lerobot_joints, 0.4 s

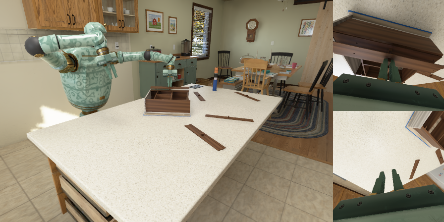R joints 141 58 -108 117 -115 99 -123, 514 -267 1057, 38 0 -93, 46 87 19, 20. L joints 108 41 -98 71 135 -80 158, 651 225 917, 15 -40 -91, 94 34 0, 7. Torso joints 227. Base. Camera 1214 -1100 1240, -38 86 -35, 91 41 0
{"right_j1.pos": 141.1, "right_j2.pos": 57.9, "right_j3.pos": -107.7, "right_j4.pos": 116.8, "right_j5.pos": -114.9, "right_j6.pos": 99.2, "right_j7.pos": -123.0, "right_grip.pos": 18, "left_j1.pos": 107.8, "left_j2.pos": 41.0, "left_j3.pos": -98.2, "left_j4.pos": 71.1, "left_j5.pos": 134.8, "left_j6.pos": -79.8, "left_j7.pos": 158.4, "left_grip.pos": 6, "t1.pos": 227.2, "forward.pos": 0.0, "left.pos": 0.0, "turn_left.pos": 0.0}

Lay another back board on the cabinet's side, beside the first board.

{"right_j1.pos": 141.1, "right_j2.pos": 57.9, "right_j3.pos": -107.7, "right_j4.pos": 116.8, "right_j5.pos": -114.9, "right_j6.pos": 99.2, "right_j7.pos": -123.0, "right_grip.pos": 18, "left_j1.pos": 107.1, "left_j2.pos": 38.8, "left_j3.pos": -98.1, "left_j4.pos": 69.4, "left_j5.pos": 134.3, "left_j6.pos": -79.0, "left_j7.pos": 158.5, "left_grip.pos": 0, "t1.pos": 227.2, "forward.pos": 0.0, "left.pos": 0.0, "turn_left.pos": 0.0}
